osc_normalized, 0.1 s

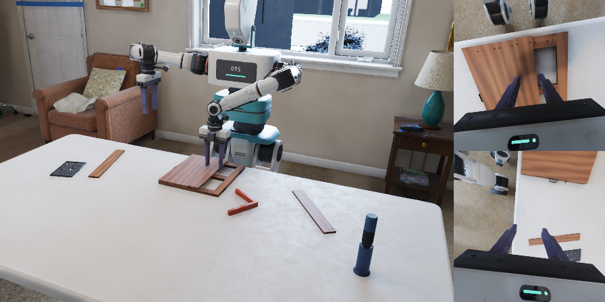R 391 -319 234, 0 0 -100, 100 0 0, 68. L 425 26 40, 0 0 -100, -2 100 0, 53. Base. Camera 1922 715 767, -86 -36 -37, -40 92 3

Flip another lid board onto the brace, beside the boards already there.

[0.000, 0.000, 0.000, 0.000, 0.000, 0.000, -0.06, 0.000, 0.000, 0.000, 0.000, 0.000, 0.000, 0.75, 0.000, 0.000, 0.000]
